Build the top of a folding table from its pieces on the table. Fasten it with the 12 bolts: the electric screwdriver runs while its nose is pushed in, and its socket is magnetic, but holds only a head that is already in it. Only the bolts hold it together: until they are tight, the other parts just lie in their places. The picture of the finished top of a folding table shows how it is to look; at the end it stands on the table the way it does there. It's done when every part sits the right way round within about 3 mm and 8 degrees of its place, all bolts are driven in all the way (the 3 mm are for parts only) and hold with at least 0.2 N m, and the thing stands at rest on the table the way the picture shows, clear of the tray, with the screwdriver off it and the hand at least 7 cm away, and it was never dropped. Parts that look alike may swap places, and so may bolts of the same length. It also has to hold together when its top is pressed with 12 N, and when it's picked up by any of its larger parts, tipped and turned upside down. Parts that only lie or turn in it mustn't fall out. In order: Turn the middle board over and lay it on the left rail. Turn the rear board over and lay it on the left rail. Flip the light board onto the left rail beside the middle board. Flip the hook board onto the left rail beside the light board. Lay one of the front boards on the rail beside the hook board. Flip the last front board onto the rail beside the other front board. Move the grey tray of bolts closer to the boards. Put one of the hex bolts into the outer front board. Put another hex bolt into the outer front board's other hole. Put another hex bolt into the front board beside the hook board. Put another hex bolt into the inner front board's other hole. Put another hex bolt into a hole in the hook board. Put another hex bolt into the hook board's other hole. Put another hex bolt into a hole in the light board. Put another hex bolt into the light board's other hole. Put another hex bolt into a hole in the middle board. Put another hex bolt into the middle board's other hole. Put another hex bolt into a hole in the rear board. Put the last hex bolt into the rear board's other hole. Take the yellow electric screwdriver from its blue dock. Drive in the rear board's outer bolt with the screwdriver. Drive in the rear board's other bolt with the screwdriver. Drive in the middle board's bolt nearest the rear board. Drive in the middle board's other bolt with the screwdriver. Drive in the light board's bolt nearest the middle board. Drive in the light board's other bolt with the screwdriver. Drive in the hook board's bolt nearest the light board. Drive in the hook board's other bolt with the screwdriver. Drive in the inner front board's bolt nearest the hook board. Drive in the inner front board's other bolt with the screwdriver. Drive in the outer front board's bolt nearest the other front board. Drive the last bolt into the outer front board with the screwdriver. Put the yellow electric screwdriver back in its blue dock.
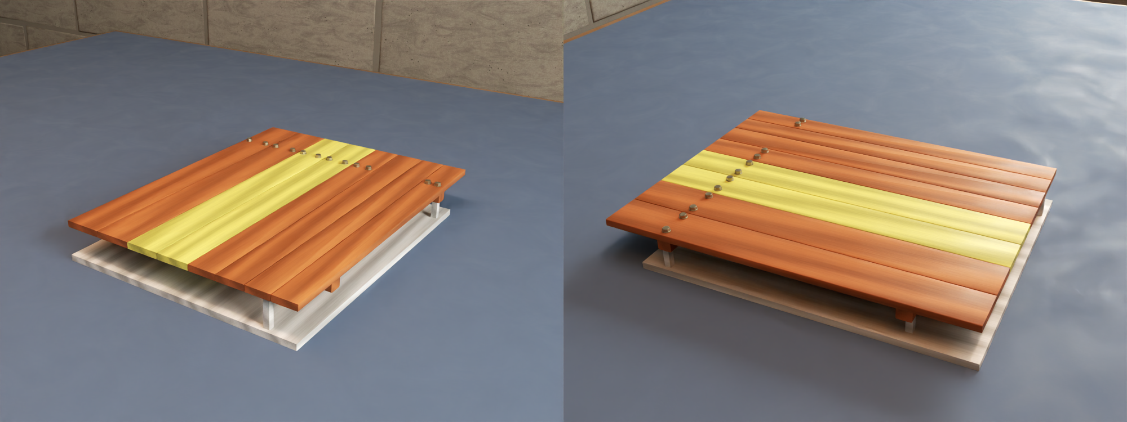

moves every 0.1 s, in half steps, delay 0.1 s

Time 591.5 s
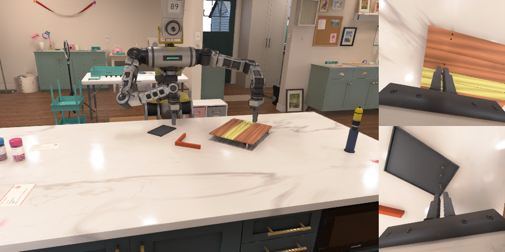C521 R480642623500600500481500598010e410608627 L595632615500600499445500416006e598567687

hold
hold
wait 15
R500500500500500500505
R496502498504500502500 L499500499
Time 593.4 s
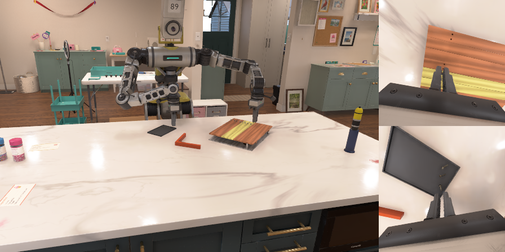C521 R480642623500600500481500598015e410608627 L595632615500600499445500416006e598567687

R490502498510500502496 L499502496
R485504498517500504500 L497504494
R479506497524500506500 L497506494
R482506498521500505500 L499506496
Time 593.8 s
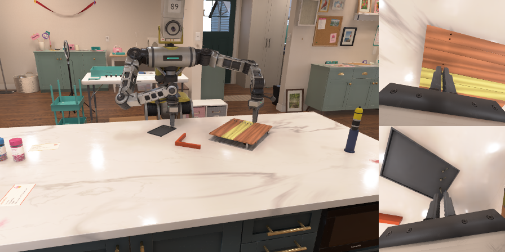C521 R477643622498600510481490598011e410608627 L595633614500600499445500416006e598567686

R490506498
R499508499503500500500 L500502500
R500512500 L500504500
R500512500 L500504500
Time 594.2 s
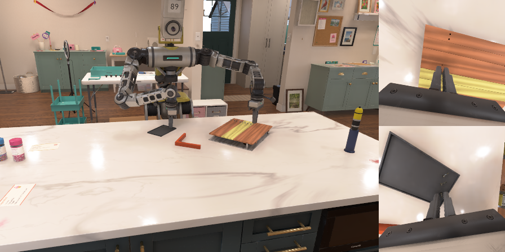C521 R475645622497598517481483597011e409607627 L595634614500600499445500416006e598567686

R500508500 L500504500
R501504499 L500506500
L500506500
L500506500
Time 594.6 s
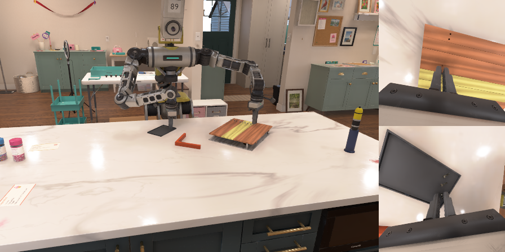C521 R475646622497598517481483597011e408608627 L595635614500600499445500416006e598568686

R500502500500500500503
L500504497
R501502499500500500495
hold
